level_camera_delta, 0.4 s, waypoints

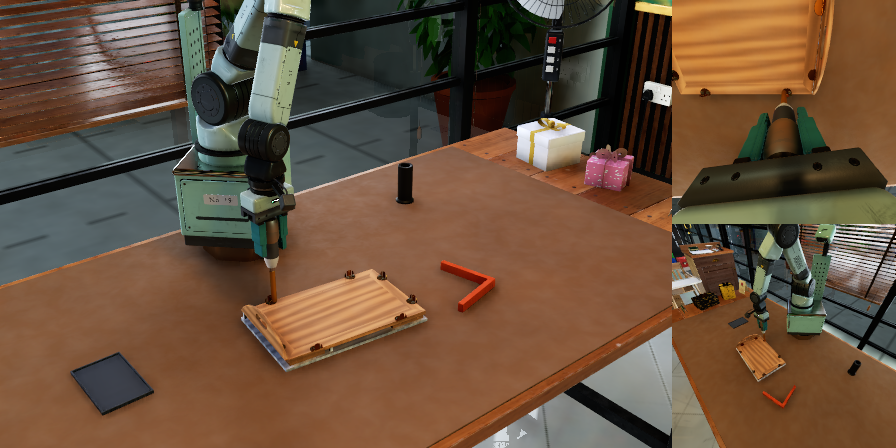R -144 720 1348, -1 100 2, -76 1 -65, 37. Camera 875, -1 45 89, 100 2 0

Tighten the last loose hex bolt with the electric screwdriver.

R501502501500500500490
